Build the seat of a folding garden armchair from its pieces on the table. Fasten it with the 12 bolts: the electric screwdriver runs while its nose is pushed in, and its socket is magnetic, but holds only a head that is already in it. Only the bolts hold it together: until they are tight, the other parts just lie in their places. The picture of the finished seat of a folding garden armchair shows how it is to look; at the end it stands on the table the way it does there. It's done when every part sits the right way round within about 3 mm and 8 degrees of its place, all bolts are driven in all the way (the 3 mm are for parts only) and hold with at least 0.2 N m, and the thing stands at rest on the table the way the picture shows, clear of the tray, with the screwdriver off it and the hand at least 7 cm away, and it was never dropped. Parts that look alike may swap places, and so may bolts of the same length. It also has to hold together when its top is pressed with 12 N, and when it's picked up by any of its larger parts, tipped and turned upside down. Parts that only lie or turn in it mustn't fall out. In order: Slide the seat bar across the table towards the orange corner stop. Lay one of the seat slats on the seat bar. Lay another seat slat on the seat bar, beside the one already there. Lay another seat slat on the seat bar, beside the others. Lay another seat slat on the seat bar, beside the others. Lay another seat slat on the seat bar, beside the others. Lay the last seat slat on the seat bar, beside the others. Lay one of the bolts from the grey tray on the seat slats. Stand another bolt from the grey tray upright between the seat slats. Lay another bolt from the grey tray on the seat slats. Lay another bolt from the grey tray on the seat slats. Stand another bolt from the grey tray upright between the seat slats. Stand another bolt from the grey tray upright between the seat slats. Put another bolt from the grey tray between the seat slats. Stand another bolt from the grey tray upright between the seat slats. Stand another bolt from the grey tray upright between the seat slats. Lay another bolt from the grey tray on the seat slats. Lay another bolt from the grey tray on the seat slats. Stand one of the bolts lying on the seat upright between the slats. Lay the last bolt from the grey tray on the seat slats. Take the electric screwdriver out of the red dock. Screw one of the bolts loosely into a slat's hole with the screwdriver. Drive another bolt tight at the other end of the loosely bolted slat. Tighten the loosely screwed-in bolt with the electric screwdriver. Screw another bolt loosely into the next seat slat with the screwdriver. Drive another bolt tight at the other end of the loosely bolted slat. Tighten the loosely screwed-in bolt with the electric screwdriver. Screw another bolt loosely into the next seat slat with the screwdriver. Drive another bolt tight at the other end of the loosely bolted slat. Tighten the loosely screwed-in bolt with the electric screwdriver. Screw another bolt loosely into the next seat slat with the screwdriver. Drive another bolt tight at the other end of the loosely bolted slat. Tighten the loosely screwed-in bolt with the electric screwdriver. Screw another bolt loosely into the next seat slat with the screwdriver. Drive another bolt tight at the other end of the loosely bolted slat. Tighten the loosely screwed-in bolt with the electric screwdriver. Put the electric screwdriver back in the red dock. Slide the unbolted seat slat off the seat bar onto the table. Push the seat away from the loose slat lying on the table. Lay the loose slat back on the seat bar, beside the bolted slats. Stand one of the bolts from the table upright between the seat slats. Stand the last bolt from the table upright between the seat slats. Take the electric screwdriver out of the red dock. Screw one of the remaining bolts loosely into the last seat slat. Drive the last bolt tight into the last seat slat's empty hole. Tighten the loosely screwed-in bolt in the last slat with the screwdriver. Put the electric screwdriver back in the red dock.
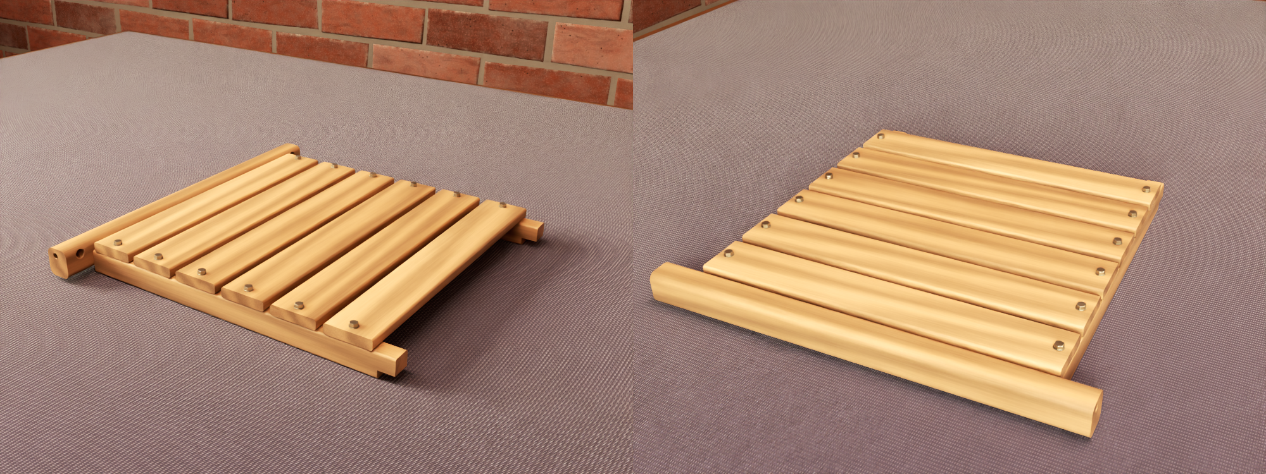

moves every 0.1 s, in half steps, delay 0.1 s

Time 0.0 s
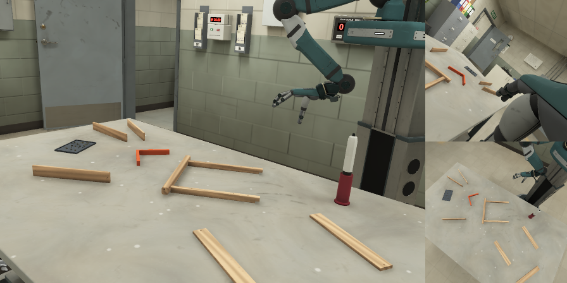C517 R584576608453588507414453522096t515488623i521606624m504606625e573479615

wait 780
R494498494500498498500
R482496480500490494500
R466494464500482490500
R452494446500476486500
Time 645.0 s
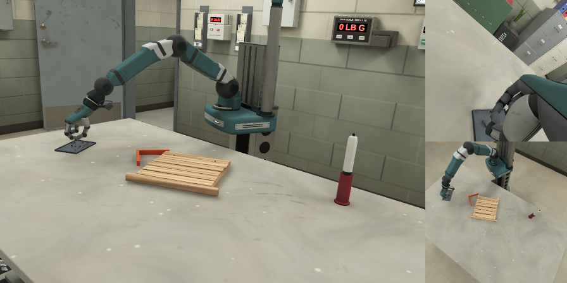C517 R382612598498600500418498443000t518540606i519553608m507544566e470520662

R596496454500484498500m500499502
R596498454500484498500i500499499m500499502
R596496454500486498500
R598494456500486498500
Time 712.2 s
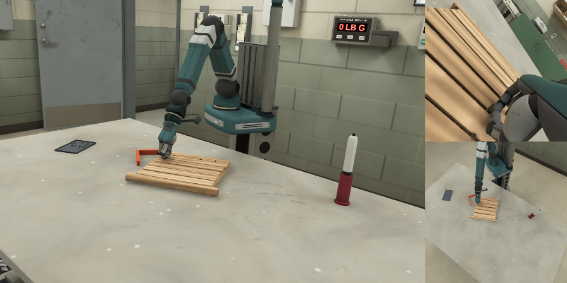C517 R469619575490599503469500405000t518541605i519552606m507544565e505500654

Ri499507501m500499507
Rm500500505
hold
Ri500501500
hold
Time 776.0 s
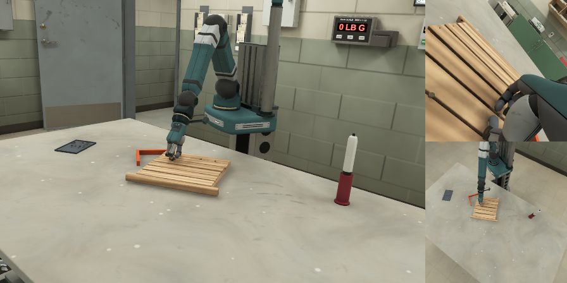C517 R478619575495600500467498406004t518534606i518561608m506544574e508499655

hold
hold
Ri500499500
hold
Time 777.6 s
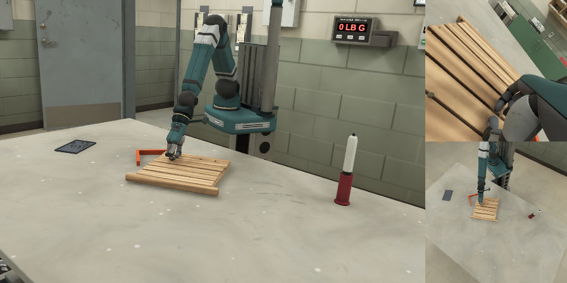C517 R477619575495600500467498406004t518533606i518560608m506544574e508499655

hold
hold
hold
hold
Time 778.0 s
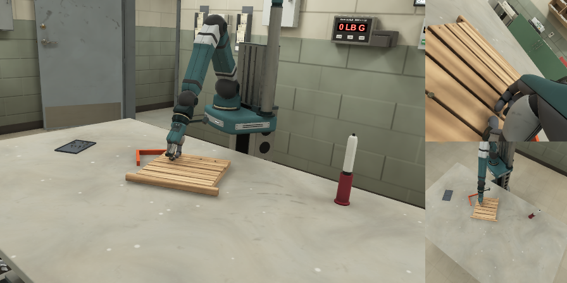C517 R477619575495600500467498406004t518533606i518560608m506544574e508499654

hold
hold
hold
hold
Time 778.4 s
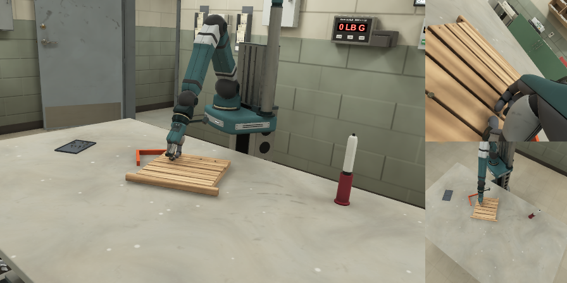C517 R477619575495600500467498406004t518533606i518560608m506544574e508499654

hold
hold
hold
hold
hold
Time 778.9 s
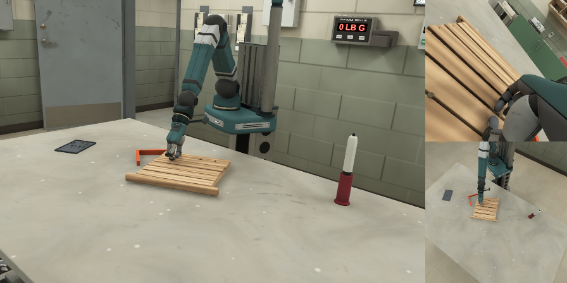C517 R477619574495600500467498406004t518533606i518560608m506544574e508499655

hold
Ri500501500
hold
hold
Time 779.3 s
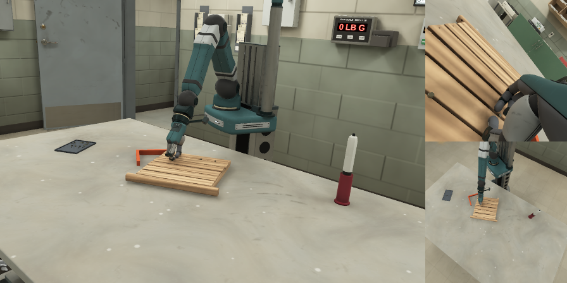C517 R477619574495600500467498406004t518533606i518560608m506544574e508499654

hold
hold
hold
hold
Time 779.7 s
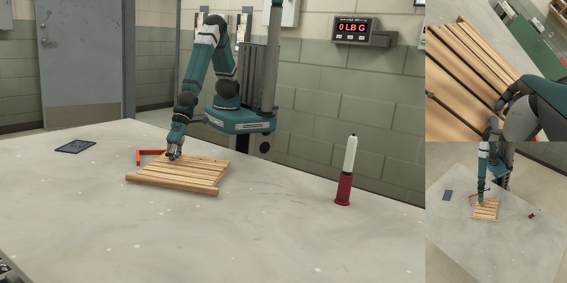C517 R477619575495600500467498406005t518533606i518561608m506544574e508499654

hold
hold
hold
hold
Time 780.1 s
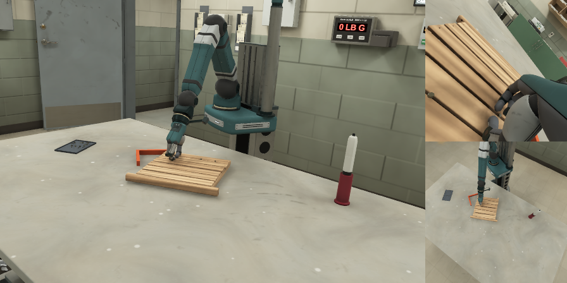C517 R477619575495600500467498406005t518533606i518561608m506544574e508499654

hold
hold
hold
hold
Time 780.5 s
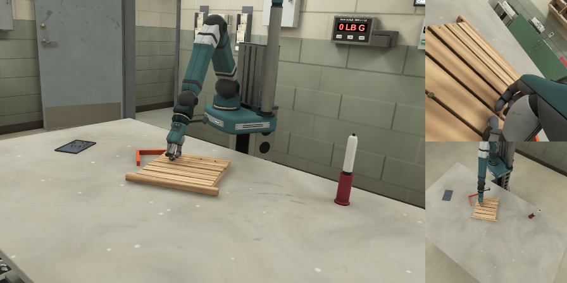C517 R477619575495600500467498406005t518533606i518561608m506544574e508499654

hold
hold
hold
hold
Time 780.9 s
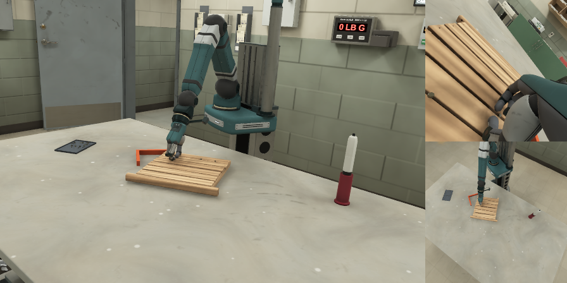C517 R477619575495600500467498406005t518533606i518561608m506544574e508499654

hold
hold
hold
hold
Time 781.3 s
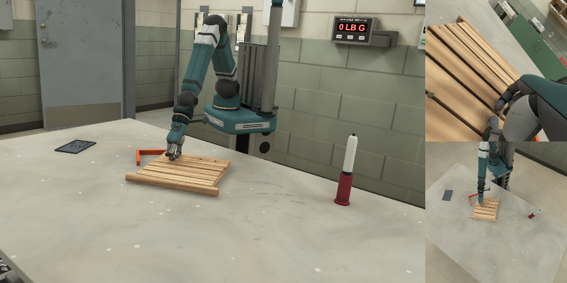C517 R477619575495600500467498406005t518533606i518561608m506544574e508499654

hold
hold
hold
hold
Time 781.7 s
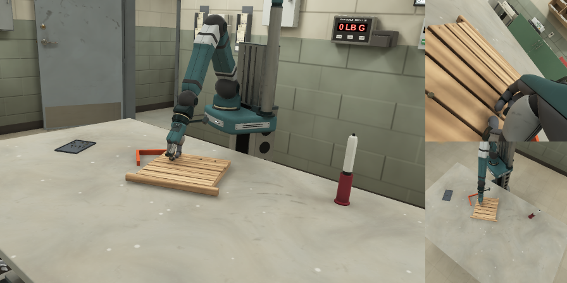C517 R477619575495600500467498406005t518533606i518561608m506544574e508499654

hold
hold
hold
R500498500
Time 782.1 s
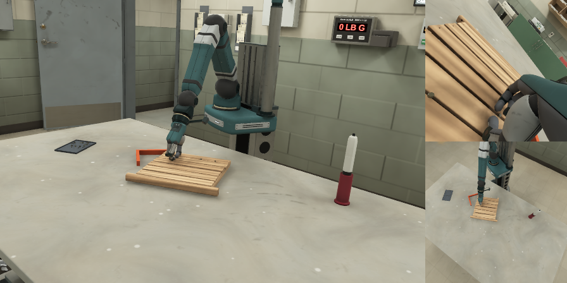C517 R477619575495600500467498406005t518533606i518561608m506544574e508499654

R498492500
R498482500
R500474500
R500470500
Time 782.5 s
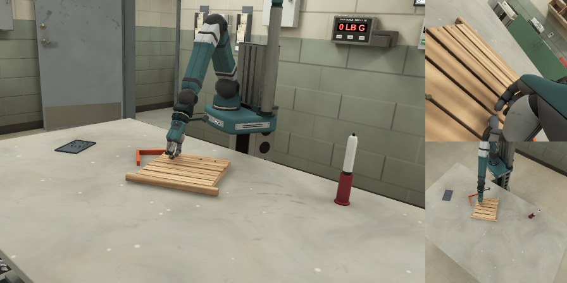C517 R477617574495600500467498406005t518533606i518561608m506544574e509498655

R500472500
R498480502
hold
R500498500
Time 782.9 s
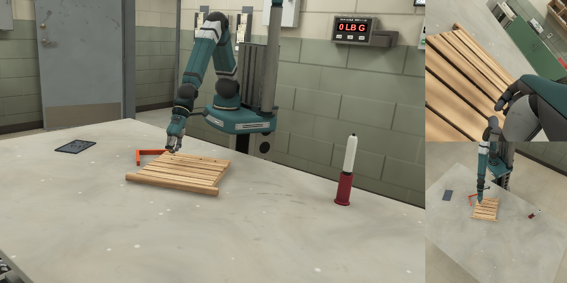C517 R477612575495600500466498406005t518533606i518561608m506544574e510496659

hold
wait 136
R486500502500502500500
R462500506500506500500
R438498510500512500500
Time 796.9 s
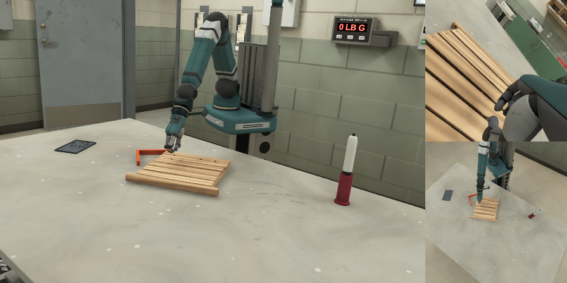C517 R475612575495600500465498406005t518533606i518561608m506544574e510496659

R422494514500518498500
R408494518500520498500
R400496520500520500500
R396494522500520500500
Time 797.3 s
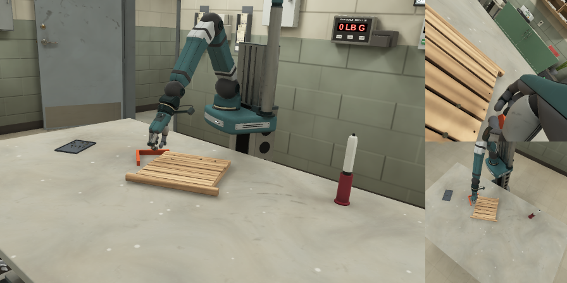C517 R459611577496600501454499411005t518533606i518561608m506544574e505497659

R394490526500520500500
R394490530500520500500
R396492530500520500500
R398496532500520500500
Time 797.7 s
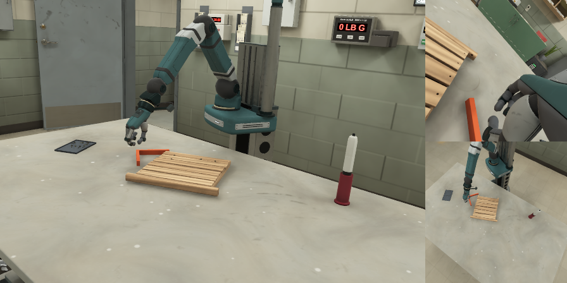C517 R438609582497600501442499419005t518533606i518561608m506544574e497500660

R398500536500518500500
R402500540500518500500
R404500542500518500500
R406500544500518500500
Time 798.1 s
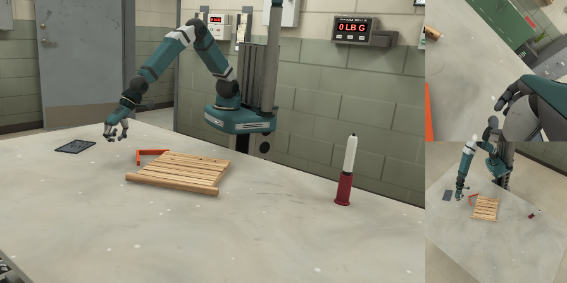C517 R416609590498600502430500429005t518533606i518561608m506544574e486505661

R404500546500518500500
R404502548500518500500
R408508550500518500500
R410510554498518500500
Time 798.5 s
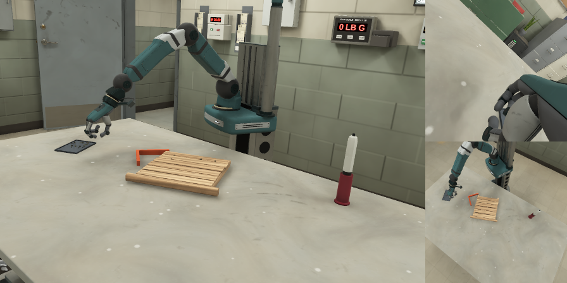C517 R397610599499600502422501438005t518533606i518561608m506544574e478510663

R410506556500518500500t500501500i500499500
R410508556500516500500t500502499i500498499m500500499
R414516550500514500500m500500497
R426528542500512502500t500502499
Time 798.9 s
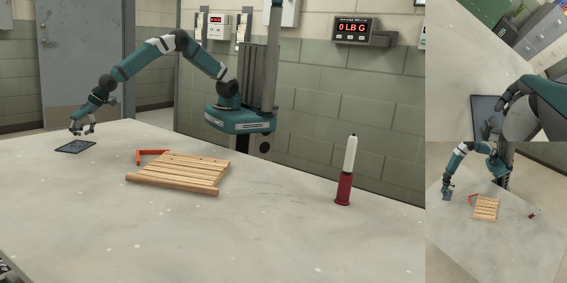C517 R379612610500600502415501448002t518534606i518560607m506544573e469518666

R436540532500508502500m500500497
R452542522500506502500m500500497
R466536514i500499500m500500497
R482520508500502502500
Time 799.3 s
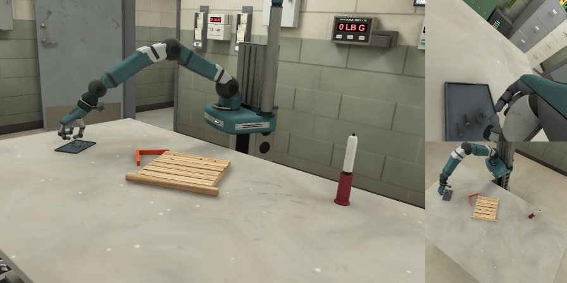C517 R369619614500600502412501452001t518536605i518559607m506544570e463525667

R492508504
Rt500501500i500499500
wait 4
Rt500498500i500502500m500500502
Rt499496501i499504501m500500504
Rt499494501i499506501m500500505
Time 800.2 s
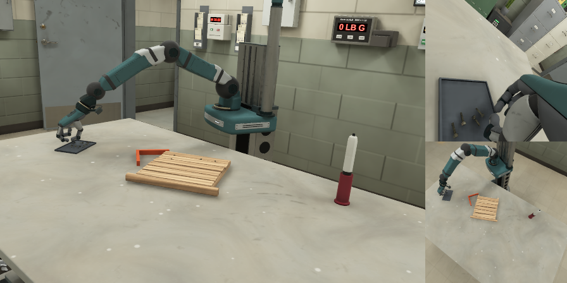C517 R367621615499600502412500452000t518536605i518558607m506544569e461528667

Rm500500504
hold
Rt500501500i500499500
Rt501507497i501493497m500500499
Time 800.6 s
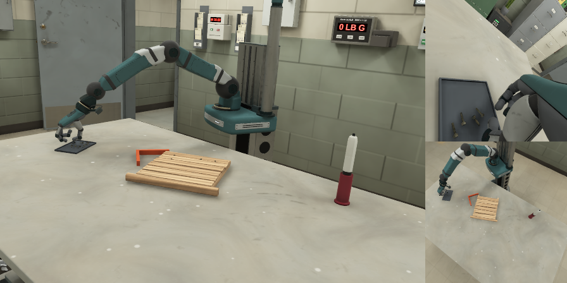C517 R367621615499600502412500452008t517531606i518564608m506544574e461528667

Rt502515493i503486493m500500497
Rt503521488i504481488
Rt502515492i503487492m500500497
Rt499493503i498507505m500500503
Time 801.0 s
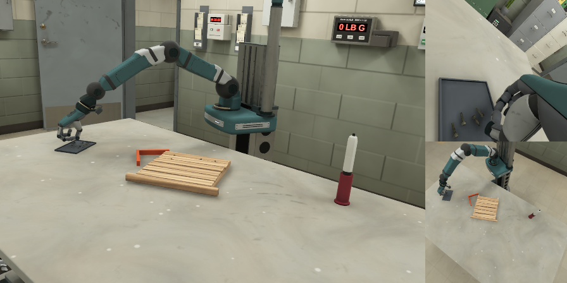C517 R367621615499600502412500452000t519541602i520553603m506544571e461528667

Rm500500502
Rt499492504
Rm500500501
hold
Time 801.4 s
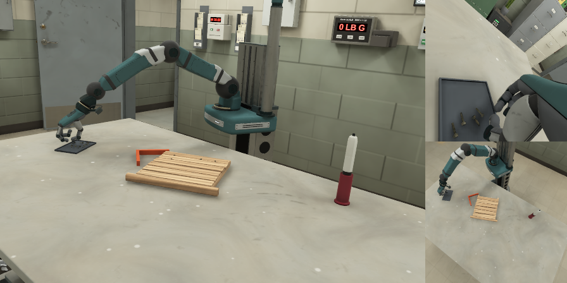C517 R367621615499600502412500452003t517534606i518560607m506544574e461528667

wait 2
Rt500501500
Rt501506497i501495498m500500499
Rt501513493i502489494m500500497
Rt502518490i503484491
Rt502513493m500500497
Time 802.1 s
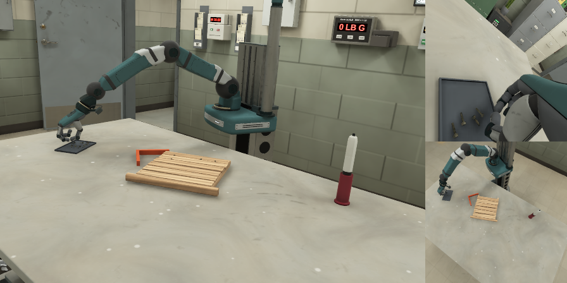C517 R367621615499600502412500452000t518541603i519553604m506543572e461528667

Rt500495503i499505504m500500499
Rm500500503
hold
Rm500500502
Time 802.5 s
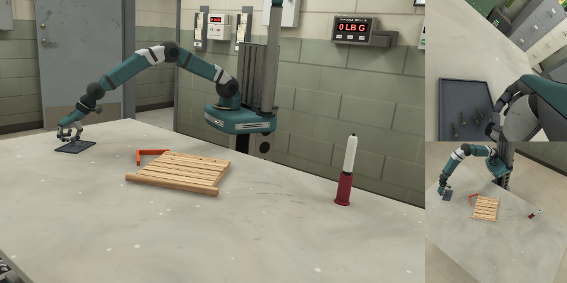C517 R367621615499600502412500452000t518538605i519557607m506543572e461528667

Rm500500501
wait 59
R504504496
R514514484498498502500
R516520480498496502500
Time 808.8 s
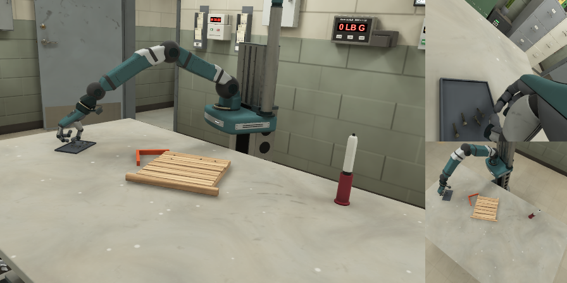C517 R368621614499600502412500452000t518536606i519558608m506543574e461528667

R510518486
R504514494
R502512498
hold
